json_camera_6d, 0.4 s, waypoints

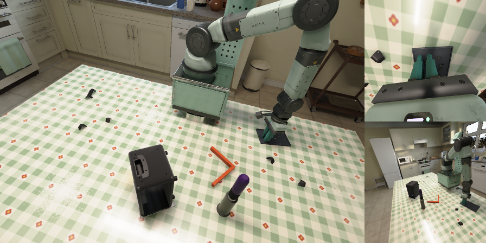R 408 76 876, -9 71 70, -9 -71 70, 11. Camera 651, 9 -71 -70
{"arm": {"position": [0.408, 0.076, 0.876], "rotation": [-0.992, 0.001, -0.127, -0.091, -0.708, 0.701], "gripper": 0.011}}

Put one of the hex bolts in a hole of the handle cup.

{"arm": {"position": [0.407, 0.080, 0.881], "rotation": [-0.992, 0.001, -0.127, -0.091, -0.707, 0.701], "gripper": 0.011}}
